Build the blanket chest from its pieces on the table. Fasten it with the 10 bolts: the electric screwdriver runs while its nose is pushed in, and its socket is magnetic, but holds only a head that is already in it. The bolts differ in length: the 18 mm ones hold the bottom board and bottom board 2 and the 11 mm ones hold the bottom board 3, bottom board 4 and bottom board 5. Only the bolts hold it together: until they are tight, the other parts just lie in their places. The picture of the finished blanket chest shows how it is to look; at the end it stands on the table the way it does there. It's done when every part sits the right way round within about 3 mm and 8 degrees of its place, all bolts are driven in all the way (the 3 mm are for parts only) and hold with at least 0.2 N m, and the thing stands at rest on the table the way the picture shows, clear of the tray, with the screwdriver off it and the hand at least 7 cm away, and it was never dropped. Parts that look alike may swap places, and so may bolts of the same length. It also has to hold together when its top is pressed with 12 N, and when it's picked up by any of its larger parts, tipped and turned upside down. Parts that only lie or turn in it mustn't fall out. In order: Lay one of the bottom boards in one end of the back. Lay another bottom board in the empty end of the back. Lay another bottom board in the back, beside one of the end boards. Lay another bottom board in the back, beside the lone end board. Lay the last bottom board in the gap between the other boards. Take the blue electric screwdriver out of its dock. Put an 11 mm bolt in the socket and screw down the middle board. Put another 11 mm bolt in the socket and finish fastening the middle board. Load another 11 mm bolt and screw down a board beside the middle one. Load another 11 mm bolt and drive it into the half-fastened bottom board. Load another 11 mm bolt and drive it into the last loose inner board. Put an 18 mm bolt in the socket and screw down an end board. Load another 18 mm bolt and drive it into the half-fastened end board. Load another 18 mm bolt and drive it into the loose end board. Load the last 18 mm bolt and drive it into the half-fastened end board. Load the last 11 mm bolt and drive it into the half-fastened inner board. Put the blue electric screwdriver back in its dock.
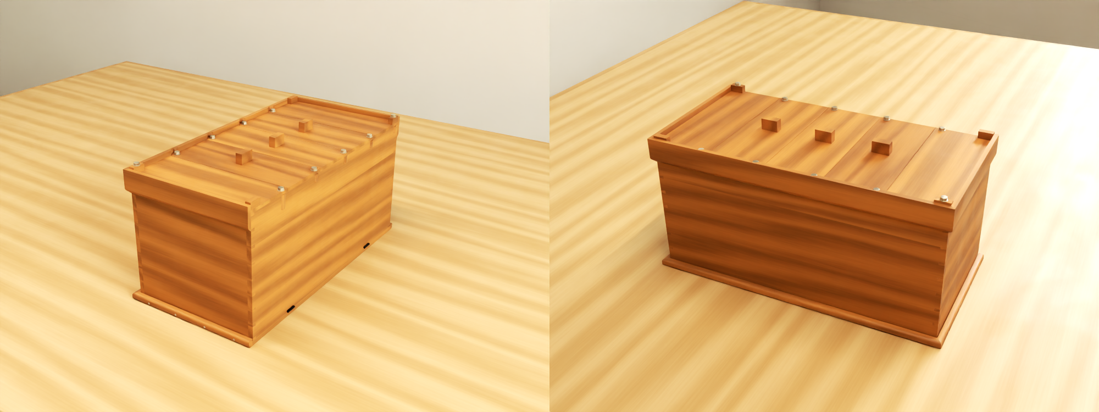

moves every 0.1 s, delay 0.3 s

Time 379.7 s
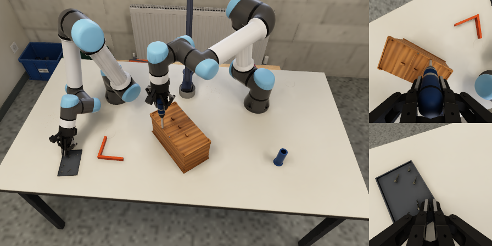C552 R348797432476585453411500545007 L475724448499600499411499545034

hold
L501499499
L501499500
hold
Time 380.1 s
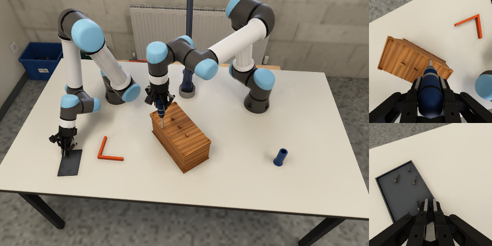C552 R348797432476585453411500545007 L474724448499600499411500545034

hold
hold
hold
hold
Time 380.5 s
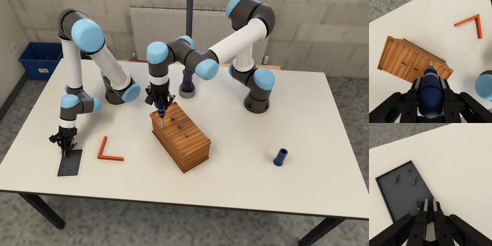C552 R348797432476585453411500545007 L475724448499600499411499545034

L500499500
hold
hold
hold
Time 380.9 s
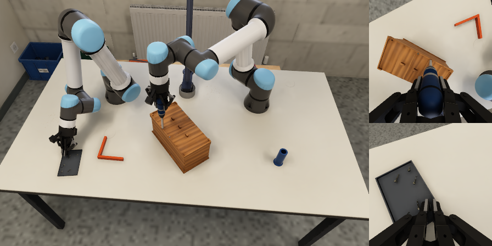C552 R348797432476585453411500545007 L475724448499600499411499545034

R500501500500500500495
L500500501
hold
hold
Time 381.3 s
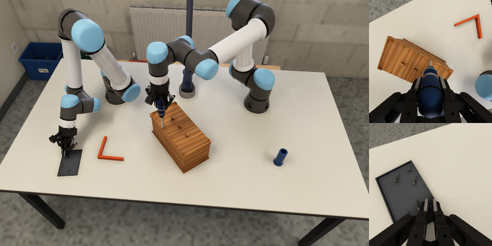C552 R348797432476585453411500545007 L475724448499600499411499545034

hold
L500500500
R500499500 L501501499
R501493499 L500501499
R501488499 L500500500
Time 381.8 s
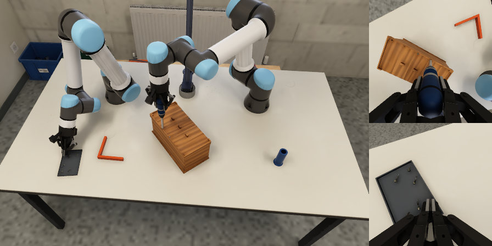C552 R348797432476585453411500545002 L474725448499600499411500545034

R500487500
R500491500
R500496500
hold
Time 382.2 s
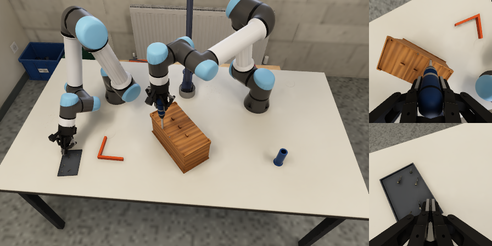C552 R348793432476585452411500545002 L475725448499600499411499545034

hold
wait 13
R501500500501500499500 L500500500
R502499501501501499500 L500502500
R505498502502502499500 L500504500
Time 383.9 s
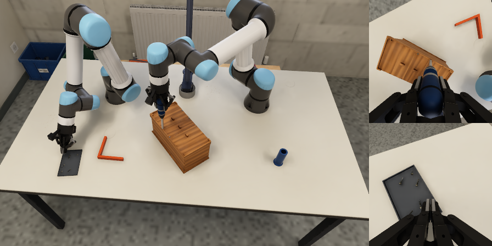C552 R348792432476585453411500545002 L475725448499600499411499545034

R510497503503503499500 L500506500
R514496505504504498500 L500506500
R519496507506505497500
R523494508507506496500
